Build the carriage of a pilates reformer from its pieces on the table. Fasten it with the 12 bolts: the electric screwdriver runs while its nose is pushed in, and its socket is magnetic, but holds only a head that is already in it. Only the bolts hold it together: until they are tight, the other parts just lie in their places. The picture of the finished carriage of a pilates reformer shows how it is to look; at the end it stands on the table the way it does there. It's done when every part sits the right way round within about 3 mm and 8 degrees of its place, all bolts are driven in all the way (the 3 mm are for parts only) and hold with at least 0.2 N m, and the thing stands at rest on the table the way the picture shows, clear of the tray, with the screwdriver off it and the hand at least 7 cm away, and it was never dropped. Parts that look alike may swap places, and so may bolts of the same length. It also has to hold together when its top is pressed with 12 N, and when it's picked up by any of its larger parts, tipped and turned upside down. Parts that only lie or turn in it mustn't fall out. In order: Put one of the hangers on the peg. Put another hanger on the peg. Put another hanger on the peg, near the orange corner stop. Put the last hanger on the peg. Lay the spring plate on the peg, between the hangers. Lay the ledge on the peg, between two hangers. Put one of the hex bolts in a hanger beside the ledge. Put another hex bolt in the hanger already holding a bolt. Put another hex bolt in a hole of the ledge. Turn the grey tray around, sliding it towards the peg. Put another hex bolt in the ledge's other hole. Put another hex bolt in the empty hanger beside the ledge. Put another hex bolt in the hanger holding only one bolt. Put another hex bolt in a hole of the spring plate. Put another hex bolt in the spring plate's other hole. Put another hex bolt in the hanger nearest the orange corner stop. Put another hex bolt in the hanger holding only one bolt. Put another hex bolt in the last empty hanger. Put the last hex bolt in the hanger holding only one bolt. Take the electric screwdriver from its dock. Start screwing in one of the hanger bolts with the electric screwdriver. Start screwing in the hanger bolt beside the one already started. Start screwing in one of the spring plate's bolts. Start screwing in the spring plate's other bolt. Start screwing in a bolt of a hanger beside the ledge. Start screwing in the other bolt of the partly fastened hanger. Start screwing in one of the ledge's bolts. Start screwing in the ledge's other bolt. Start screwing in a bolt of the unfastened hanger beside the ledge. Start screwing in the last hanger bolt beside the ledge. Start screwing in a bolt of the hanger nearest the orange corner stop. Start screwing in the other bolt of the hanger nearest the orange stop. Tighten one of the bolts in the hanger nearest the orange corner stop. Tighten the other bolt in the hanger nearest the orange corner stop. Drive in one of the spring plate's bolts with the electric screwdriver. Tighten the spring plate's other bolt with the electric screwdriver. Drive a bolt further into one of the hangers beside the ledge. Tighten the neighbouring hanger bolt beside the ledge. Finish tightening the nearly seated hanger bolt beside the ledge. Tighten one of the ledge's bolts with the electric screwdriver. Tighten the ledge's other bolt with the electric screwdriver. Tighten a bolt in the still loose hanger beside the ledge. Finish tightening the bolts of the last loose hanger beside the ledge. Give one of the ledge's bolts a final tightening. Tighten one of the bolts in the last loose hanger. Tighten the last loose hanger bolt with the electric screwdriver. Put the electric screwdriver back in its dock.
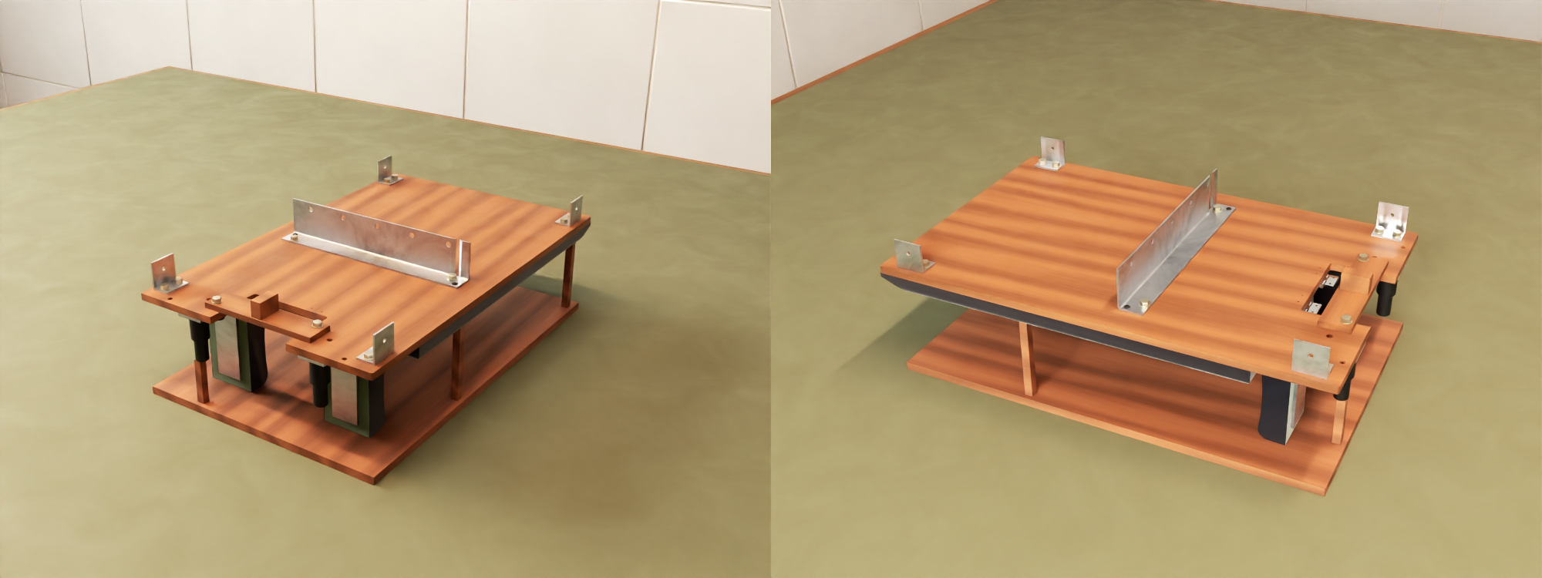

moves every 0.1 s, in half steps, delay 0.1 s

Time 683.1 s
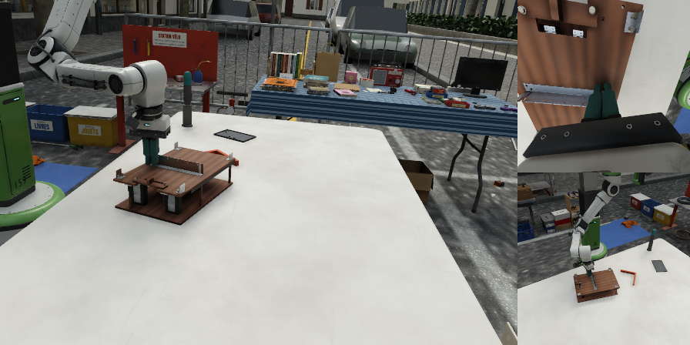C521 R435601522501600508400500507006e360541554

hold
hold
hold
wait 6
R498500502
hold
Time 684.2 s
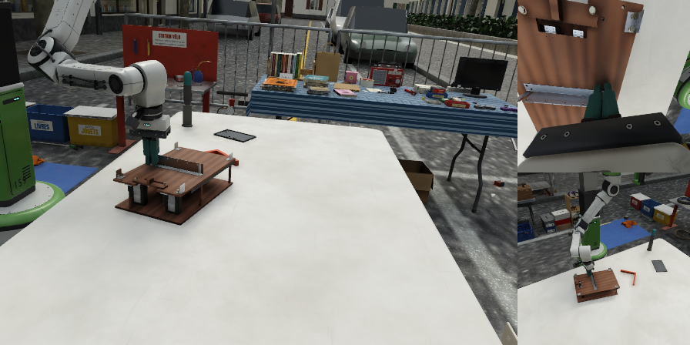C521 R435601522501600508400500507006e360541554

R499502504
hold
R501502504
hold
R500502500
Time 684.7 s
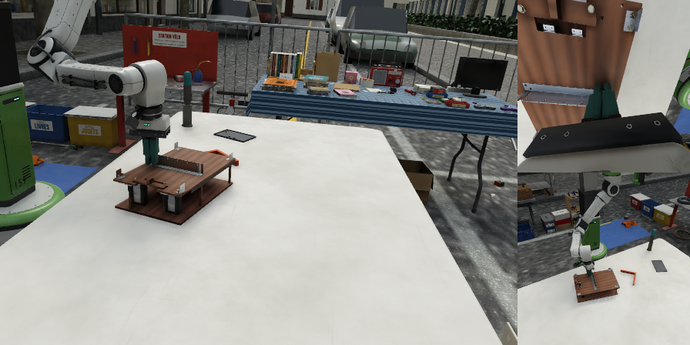C521 R434601522500600508400500507006e360541554

hold
hold
hold
hold
hold
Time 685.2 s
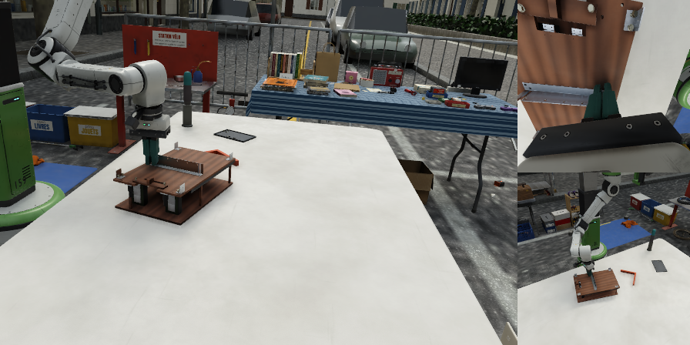C521 R434601523500600508400500507006e360541554

hold
hold
hold
R500502498504500501500
R500502498508500499500
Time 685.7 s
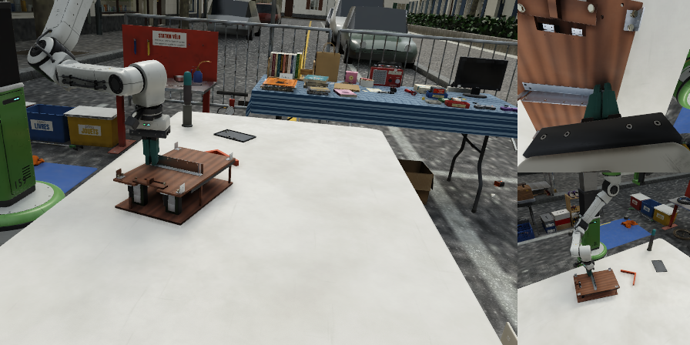C521 R434601523501600508400500507006e360541554

R500504498513500498500
R500504498514500498500
R500504498512500500500
R500500500498500500500
R500500502496500499500
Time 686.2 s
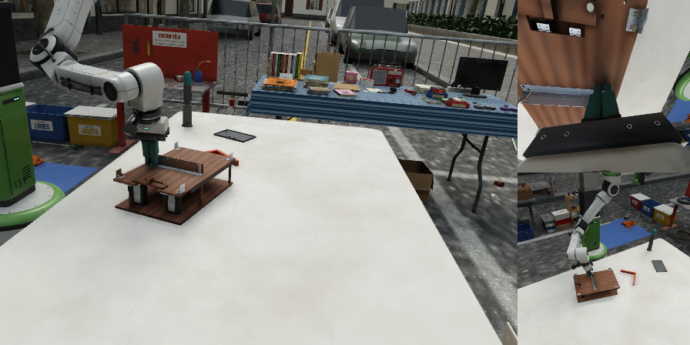C521 R435601522501598520400500507006e363539553

hold
hold
hold
hold
hold
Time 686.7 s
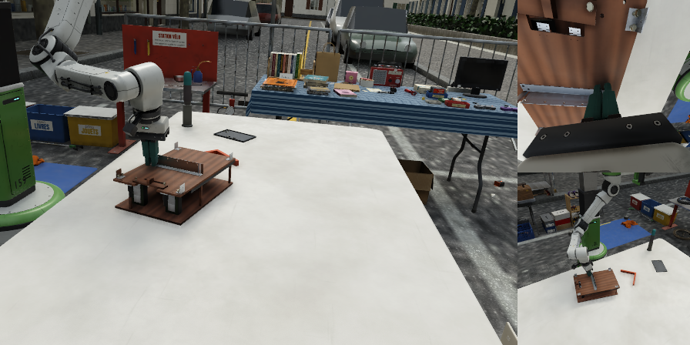C521 R434601522501598518400500507006e362540553

hold
R500500502502500500500
R500502502506500499500
R500502500510500500500
R500502500510502500500
R500504500510502500500
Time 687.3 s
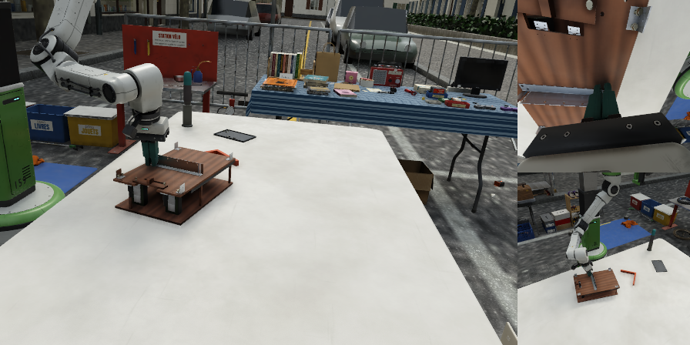C521 R434601523501597523400500507006e363539553

R500504500506500499500
R500498500496500499500
R500498500494500501500
hold
R500500500
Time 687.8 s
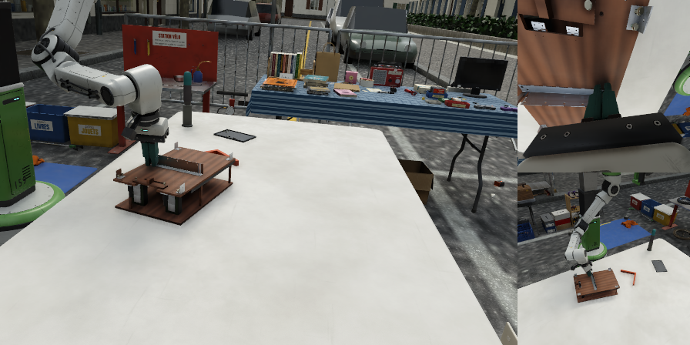C521 R434601523502597525400500508006e364539552

hold
hold
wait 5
R500496500
R500492500
R500482500498500500500
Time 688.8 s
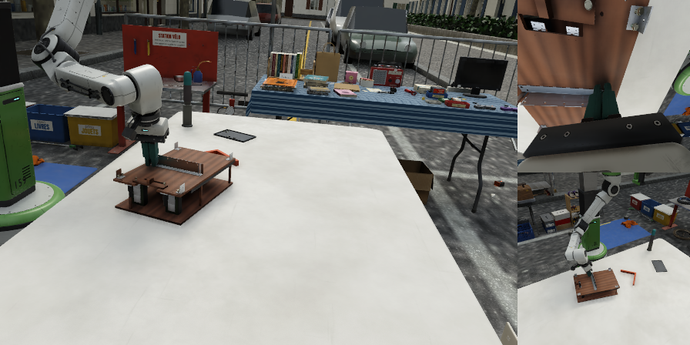C521 R435601523501597525400500507006e364539552

R500474500494500499500
R500466500490500500500
R500462500489500502500
R500466500489500502500
R502476502492500501500
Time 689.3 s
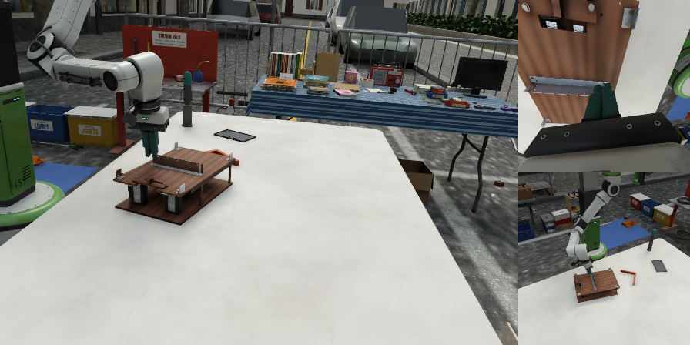C521 R435594523501598519400500507006e361538551

R500488502
hold
hold
hold
hold
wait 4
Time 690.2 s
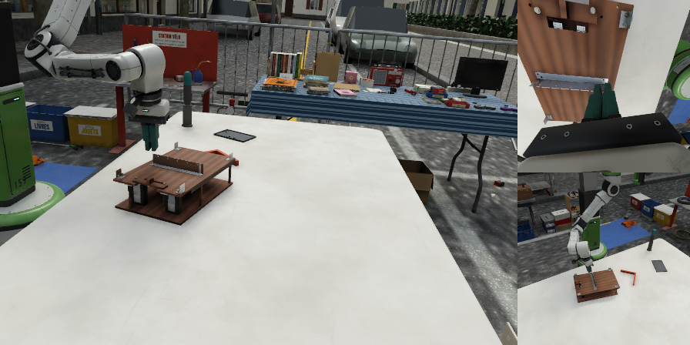C521 R435590523501599515400500507006e360537551

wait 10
R500502498494500501500
R501506496488500500500
R500510498488500500500
R502510500
R502510500
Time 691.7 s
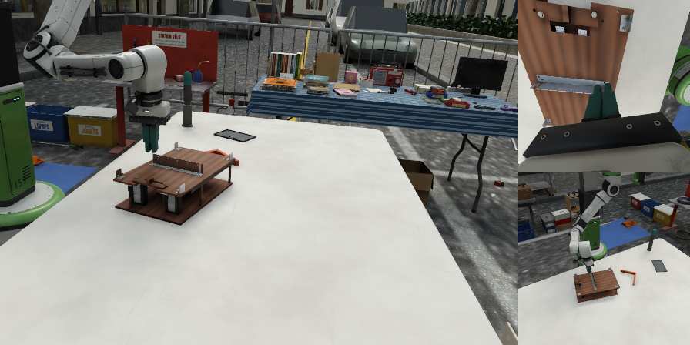C521 R435592522501600508400500507006e359538552

R500510500
R500512500
R502510500
R502508500
R500508500
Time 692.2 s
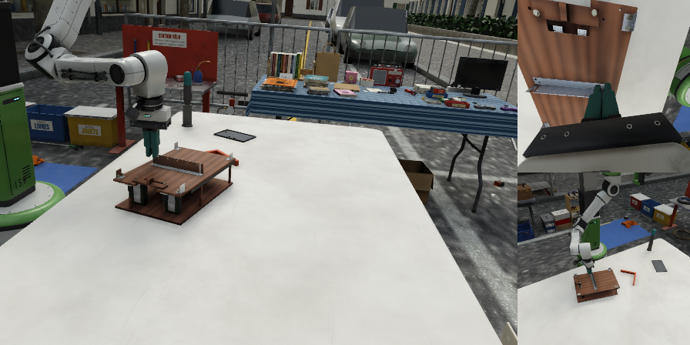C521 R435595522501600508400500508006e359539552

R498510498
R498510498
R500510500
R502510500
R502510500
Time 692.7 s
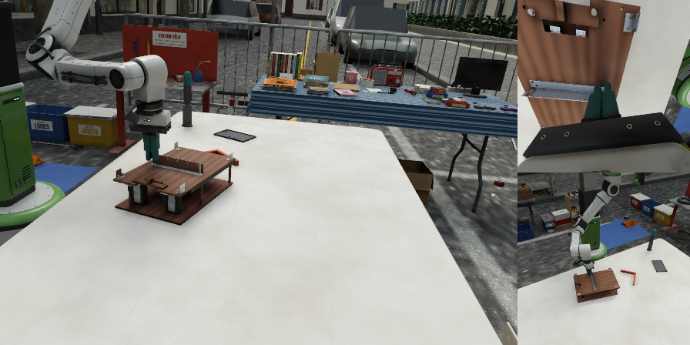C521 R435598522501600508400500507006e360539553

R500508500
R500508500
R500506500
R500504500
R500504500
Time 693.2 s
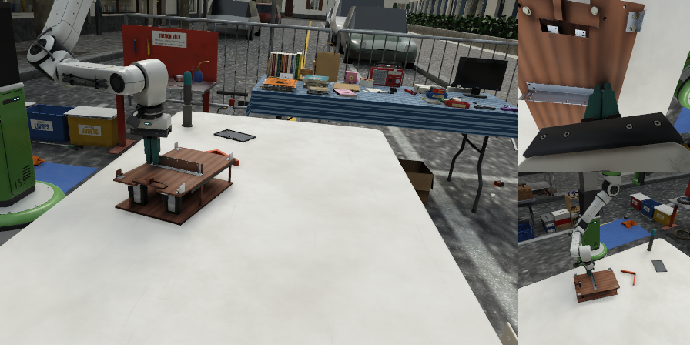C521 R435600522501600508400500507006e360540553

hold
R500502502
R498504502
hold
R500500500
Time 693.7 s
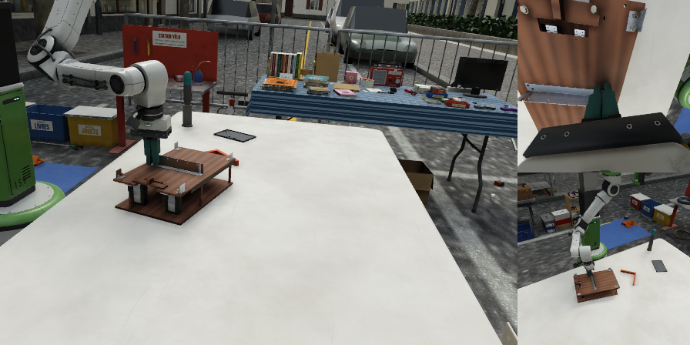C521 R435601522501600508400500508006e360540554

hold
hold
hold
hold
hold
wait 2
